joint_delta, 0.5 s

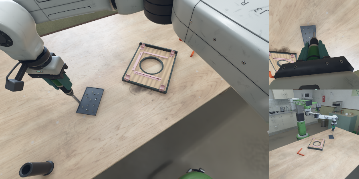R joints 11 93 -101 72 -84 81 -86, 838 260 183, 0 0 -100, 56 83 0, 31. Torso joints 404. Base. Head -31 59. Camera 500 160 549, 44 -27 -86, -52 -85 0

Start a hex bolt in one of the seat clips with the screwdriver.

R495494511493493507095469 B500500500
